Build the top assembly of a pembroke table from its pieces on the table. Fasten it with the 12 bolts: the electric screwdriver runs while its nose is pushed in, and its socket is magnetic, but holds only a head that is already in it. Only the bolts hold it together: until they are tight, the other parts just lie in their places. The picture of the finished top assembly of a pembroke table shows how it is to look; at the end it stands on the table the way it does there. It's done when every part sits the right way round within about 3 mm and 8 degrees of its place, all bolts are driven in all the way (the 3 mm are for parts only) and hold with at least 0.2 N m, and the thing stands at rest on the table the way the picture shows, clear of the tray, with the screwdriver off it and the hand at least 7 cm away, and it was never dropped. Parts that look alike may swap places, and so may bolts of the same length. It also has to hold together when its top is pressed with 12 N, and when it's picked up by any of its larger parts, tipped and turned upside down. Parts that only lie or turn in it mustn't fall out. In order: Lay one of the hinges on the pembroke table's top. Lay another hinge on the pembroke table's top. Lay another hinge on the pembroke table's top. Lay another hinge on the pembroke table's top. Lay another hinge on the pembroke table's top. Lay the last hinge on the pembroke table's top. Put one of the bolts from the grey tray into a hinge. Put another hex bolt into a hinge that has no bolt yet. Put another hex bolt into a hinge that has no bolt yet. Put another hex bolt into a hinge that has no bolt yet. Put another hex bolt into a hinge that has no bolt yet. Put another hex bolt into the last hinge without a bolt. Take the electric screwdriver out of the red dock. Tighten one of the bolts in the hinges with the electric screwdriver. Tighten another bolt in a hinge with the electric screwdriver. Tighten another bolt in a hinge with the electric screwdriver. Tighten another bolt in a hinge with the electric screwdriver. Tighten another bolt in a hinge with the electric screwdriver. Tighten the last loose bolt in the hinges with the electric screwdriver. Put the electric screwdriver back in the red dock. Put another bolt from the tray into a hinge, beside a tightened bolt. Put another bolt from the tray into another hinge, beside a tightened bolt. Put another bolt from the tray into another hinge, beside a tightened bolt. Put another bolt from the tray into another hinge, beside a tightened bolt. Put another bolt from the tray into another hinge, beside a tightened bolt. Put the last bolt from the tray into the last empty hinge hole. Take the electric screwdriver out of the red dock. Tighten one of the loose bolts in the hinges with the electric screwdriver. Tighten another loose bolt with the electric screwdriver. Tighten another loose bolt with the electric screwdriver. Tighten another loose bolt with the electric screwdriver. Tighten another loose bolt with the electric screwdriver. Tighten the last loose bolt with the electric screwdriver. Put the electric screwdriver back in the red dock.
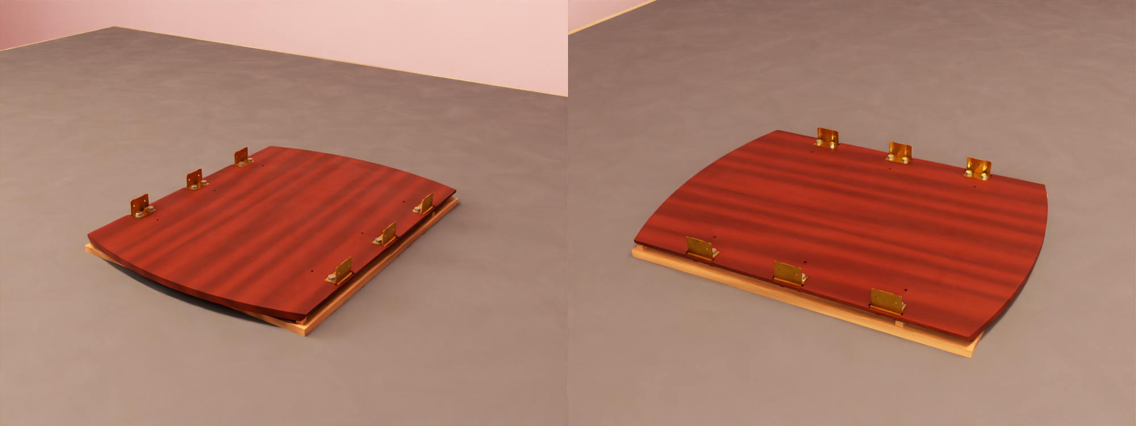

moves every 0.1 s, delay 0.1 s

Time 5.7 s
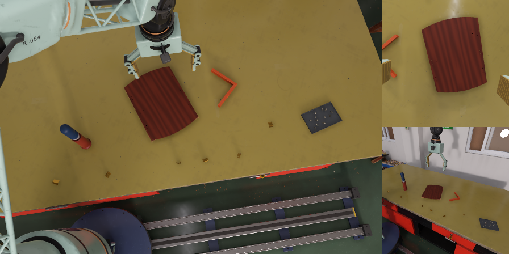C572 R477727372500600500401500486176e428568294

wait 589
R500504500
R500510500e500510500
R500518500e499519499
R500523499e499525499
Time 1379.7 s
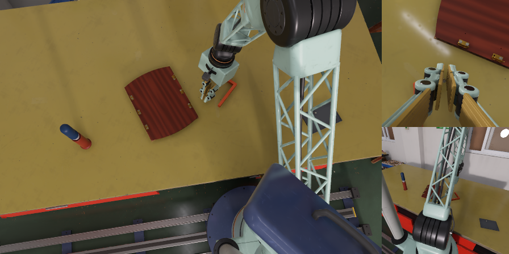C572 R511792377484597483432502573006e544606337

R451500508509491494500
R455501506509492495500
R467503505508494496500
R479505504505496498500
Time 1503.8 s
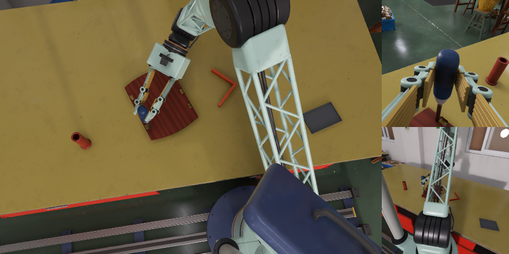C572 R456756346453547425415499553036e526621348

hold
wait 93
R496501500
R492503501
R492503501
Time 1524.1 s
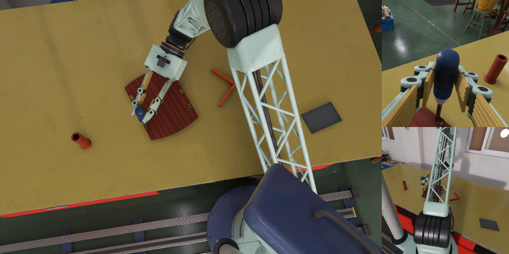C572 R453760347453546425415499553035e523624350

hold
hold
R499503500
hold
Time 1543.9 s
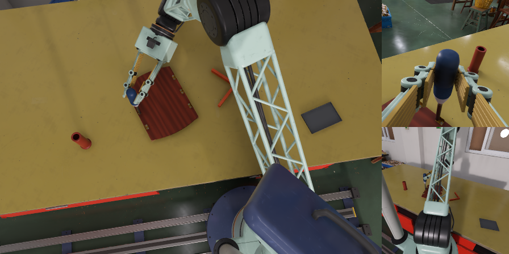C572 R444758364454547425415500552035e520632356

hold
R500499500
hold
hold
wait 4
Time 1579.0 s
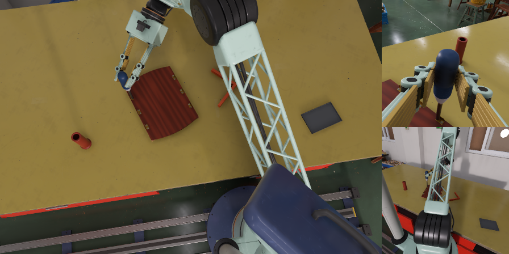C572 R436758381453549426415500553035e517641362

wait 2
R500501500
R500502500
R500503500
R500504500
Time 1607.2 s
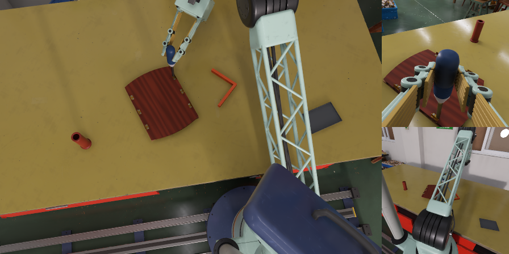C572 R480758407454550427415499553035e543647377

R499500502
R499500501
R499500500
R499500498
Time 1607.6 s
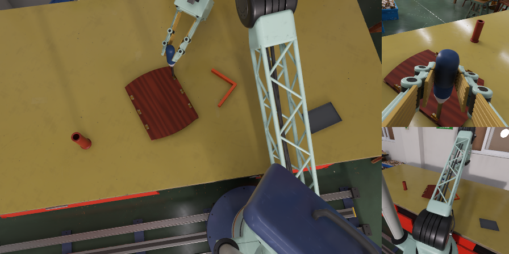C572 R479758408455550426415500552035e542648377

R500500498
R500500498
hold
hold
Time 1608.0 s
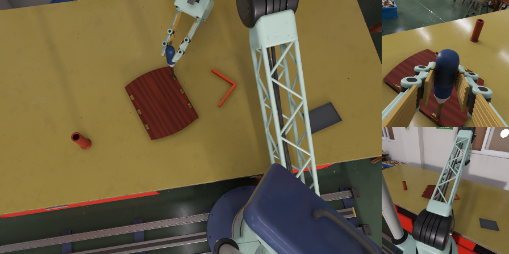C572 R479758407454551427415500553035e543646376

R500500501
hold
hold
hold
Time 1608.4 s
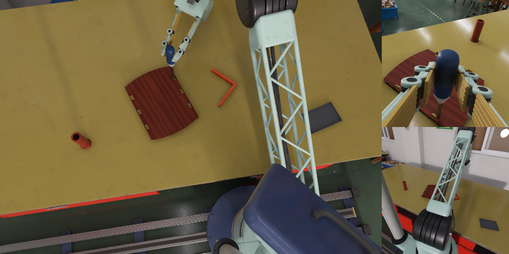C572 R479758407455550426415500552035e542647377

hold
hold
hold
hold
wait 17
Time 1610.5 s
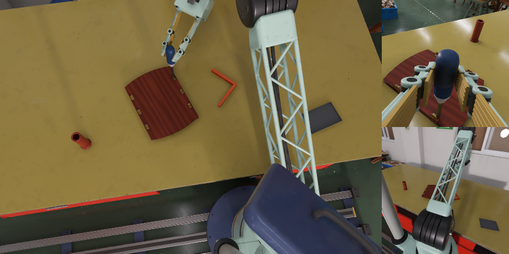C572 R479758407455550426415500553035e542647377

hold
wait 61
R500501499
R500502499
R500503500
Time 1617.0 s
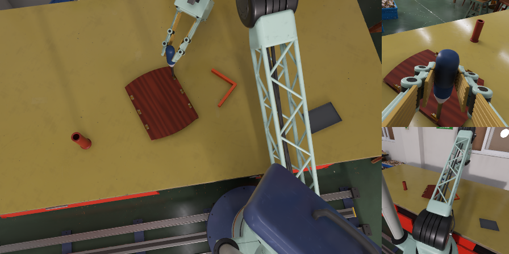C572 R479758407454550427415500553035e543647376

R500504500
R500504500
hold
R500503500
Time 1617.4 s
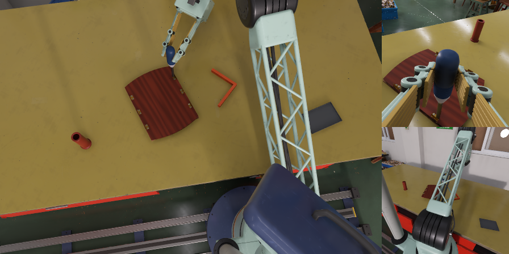C572 R479759407454550426415500553035e542647377

R500503500
R500503500
R499503500
hold
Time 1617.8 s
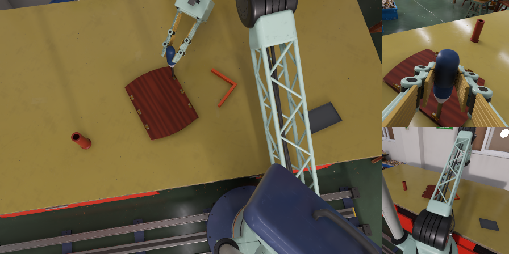C572 R479759407454550426415500552035e543648377

hold
R500503500
hold
R500503500
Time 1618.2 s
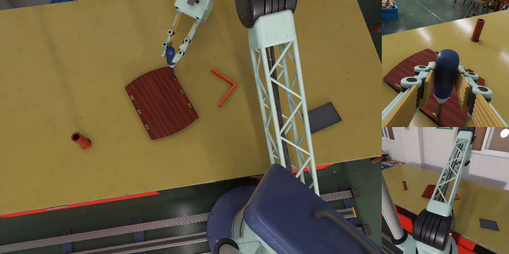C572 R479760407455550426415500552035e542648377

R500503499
hold
R500503500
hold
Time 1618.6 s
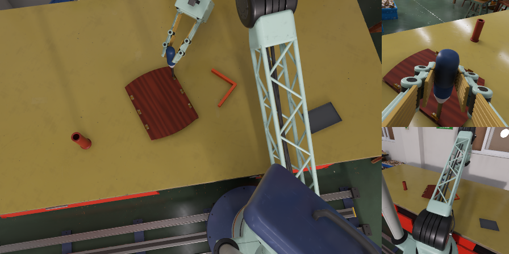C572 R479760407454550426415500553035e542648377

hold
R499503500
hold
hold
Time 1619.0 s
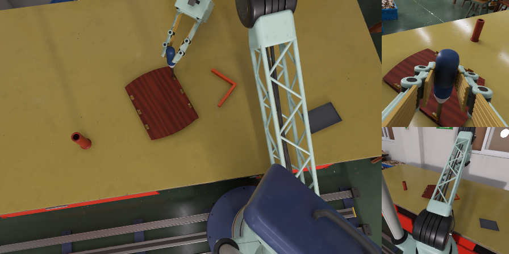C572 R479760407454549426415500552035e542649378

hold
R500503500
hold
hold
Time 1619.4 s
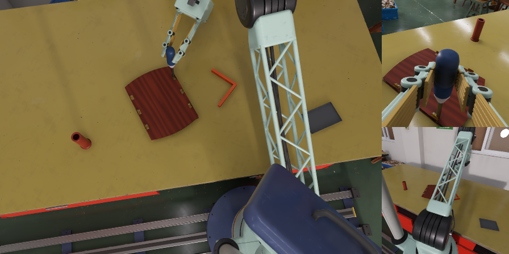C572 R479760407455550426415500552035e542649378

hold
hold
hold
hold
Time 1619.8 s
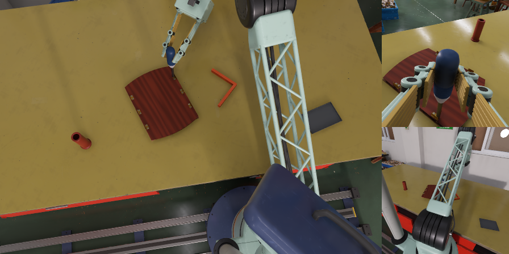C572 R479760407455550426414500552035e542649378

hold
R500503499500501500500
hold
hold
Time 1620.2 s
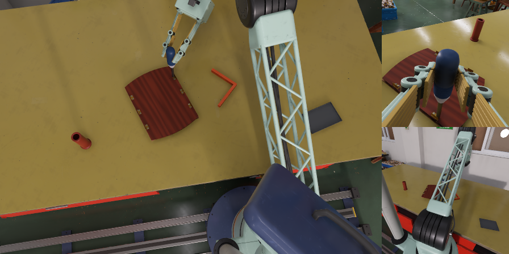C572 R479761407454549426415500553035e543648378

hold
hold
hold
hold
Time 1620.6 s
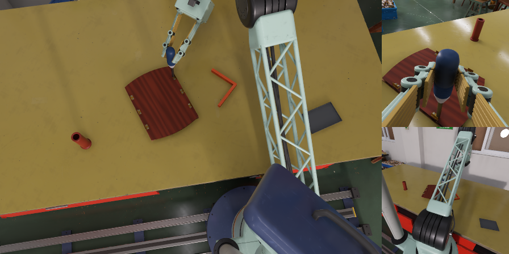C572 R479761407454550426415500553035e542648377

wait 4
R499502500
R497499499
R493497497500500498500
R488498494502500496500
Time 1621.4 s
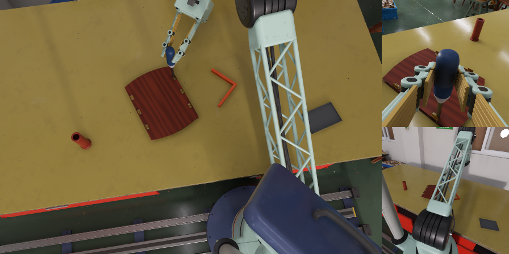C572 R479760407455550426415501553035e542648377

R484500491504500494500
R481502489505500492500
R480503489506500490500
R479504489507500489500
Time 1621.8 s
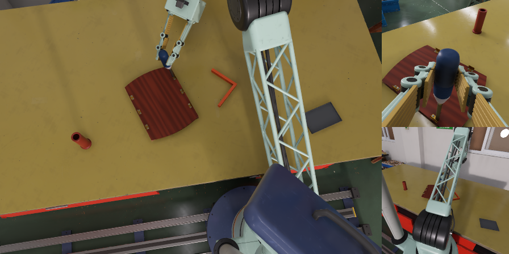C572 R473760404461560430415508553035e537643372

R480504490506500489500
R483504491506501491500
R487504493505501492500
R492502495504501494500
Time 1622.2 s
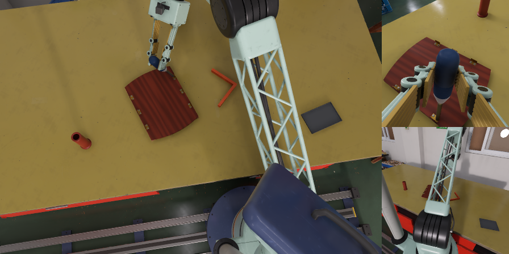C572 R464762399475573436418519554035e526636363

R495501498503500496500
hold
R500498501
R500496501
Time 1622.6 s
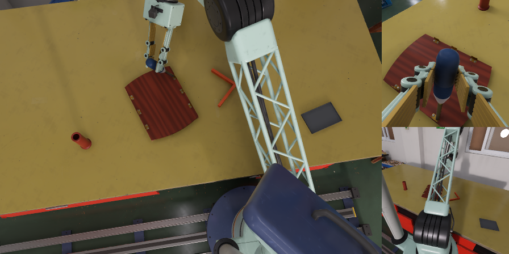C572 R463762399477575438419520554035e524635361

R500495500501500499500
R499495500
R499495499
R502494498499500501500
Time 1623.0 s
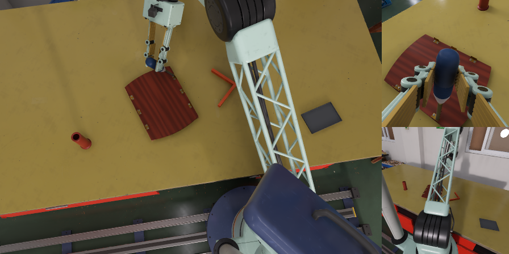C572 R463761399477576438419520555035e524634360

R507493496498500504500
R515493493496500508500
R524493490494501511500
R531493489492501513500
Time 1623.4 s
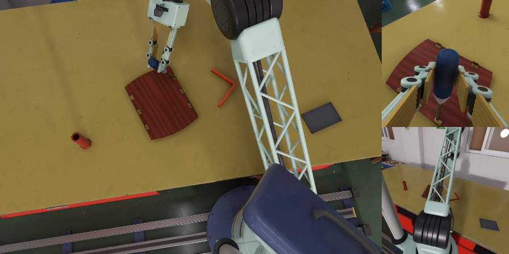C572 R467759396472572436417516554035e527632360

R535494488491500514500
R534496488491499513500
R532497488491499512500
R525498491493499510500
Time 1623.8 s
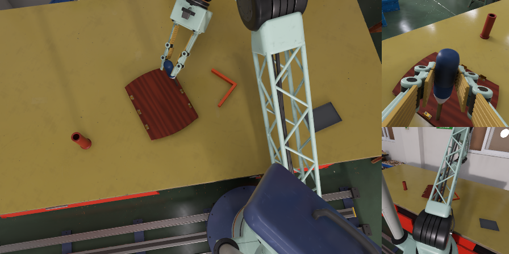C572 R480757391458557430416505554035e540631364

R518499494495499507500
R510500497
R505501500
R503501501
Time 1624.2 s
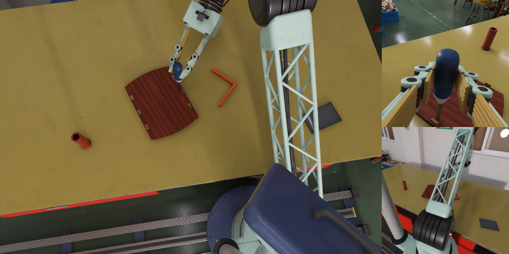C572 R487757389454549426416500554035e547633368

R502501501
hold
R501500501
hold
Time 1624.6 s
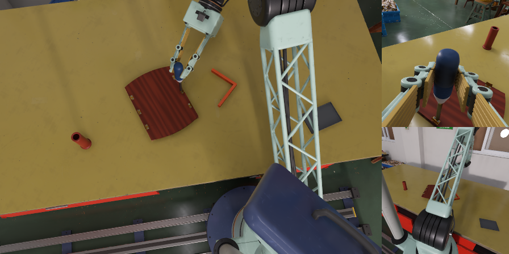C572 R487757389454550426415501553035e547634368

hold
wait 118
R501500498
R502500495
R503500495
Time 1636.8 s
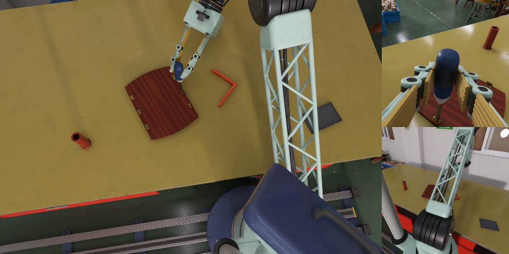C572 R488757389454550426415501553035e547634368

R503500496
R502501498
hold
R500501500
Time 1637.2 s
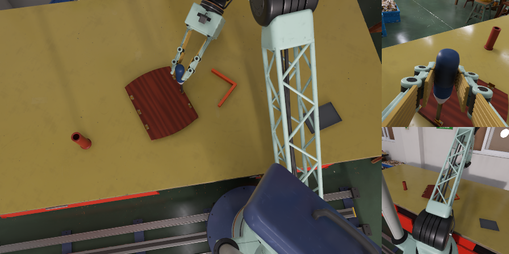C572 R489758387454549426415501553035e548633367

hold
R500501500
hold
hold
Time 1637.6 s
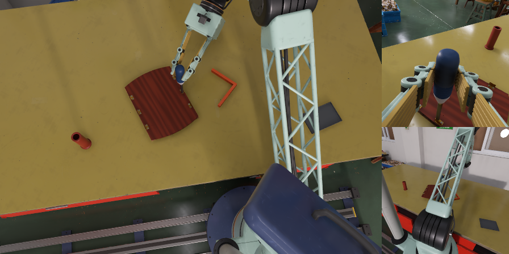C572 R489758387454550426415501553035e547633368

R501501501
hold
R500500501
R499500500
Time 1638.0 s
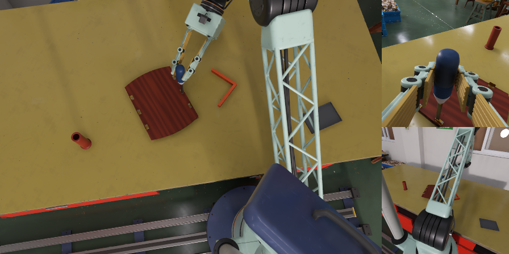C572 R489758387454549426415501553035e547633368

R499499500
R499499499
R500499498
R501499499500500501500
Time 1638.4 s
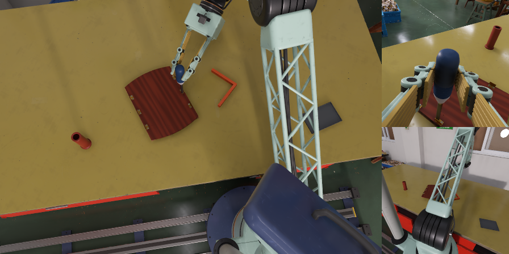C572 R489759387455550426415501553035e547633368

hold
R501499500
hold
R500499500
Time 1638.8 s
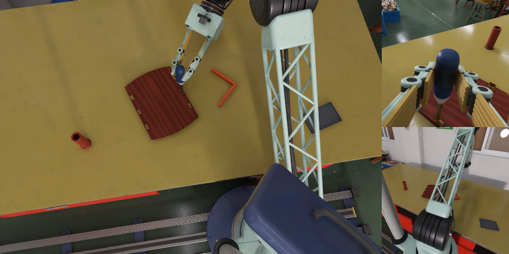C572 R489759387454550426415501553035e548633368

hold
hold
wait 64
R501500500
R501501500
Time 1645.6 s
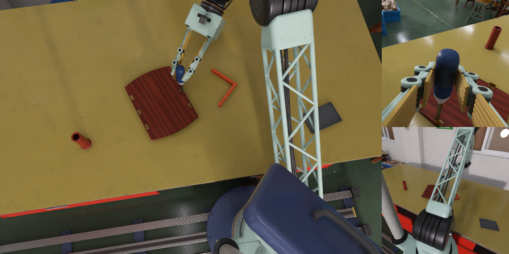C572 R489758387454550426415501553035e547633368

R500502500
R500502500
hold
R500503500
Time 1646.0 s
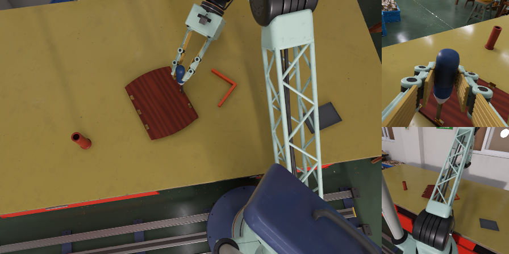C572 R489759387454549426415501553035e548633368

R500503500
R500503500
R500503499
hold
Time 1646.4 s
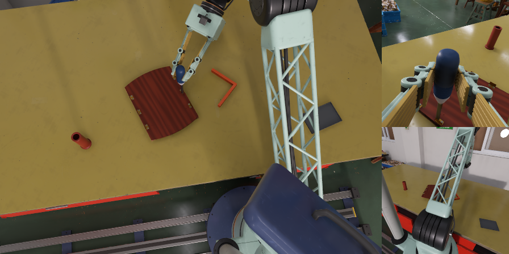C572 R489759387454549426415500553035e548634368

R500503500
R500503500
R500504500
hold
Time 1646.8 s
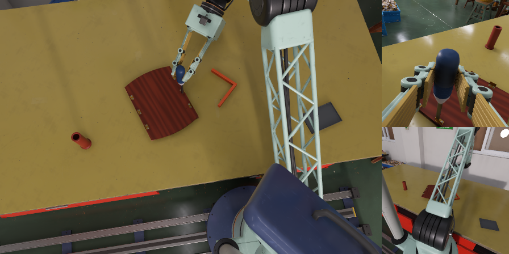C572 R489760387454549426415500553035e548634368

hold
hold
R500503499
R500504499
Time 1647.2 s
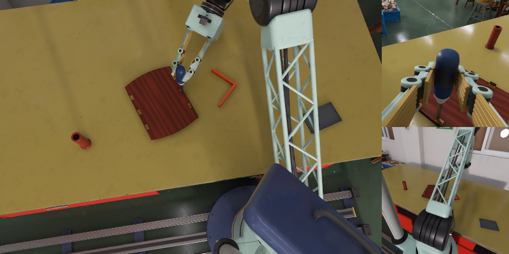C572 R489760387454549426415500553035e548634369

hold
hold
hold
hold
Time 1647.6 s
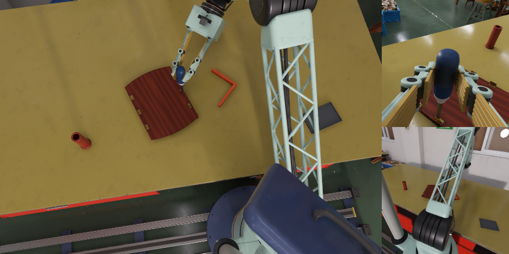C572 R489760387454549426415500553035e548634369

R499503500
hold
R500504500
hold
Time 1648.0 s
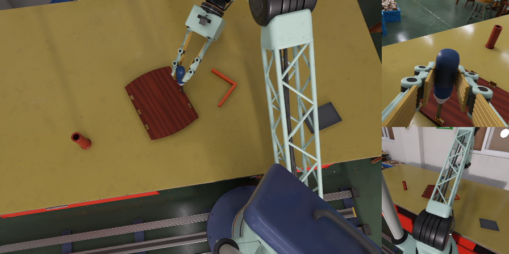C572 R489760387454549426415501553035e547634369

hold
hold
hold
hold
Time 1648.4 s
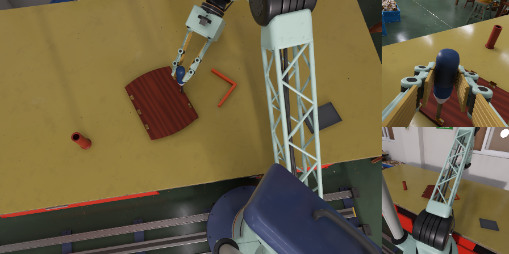C572 R489760387454549426415500553035e548635369

hold
hold
hold
hold
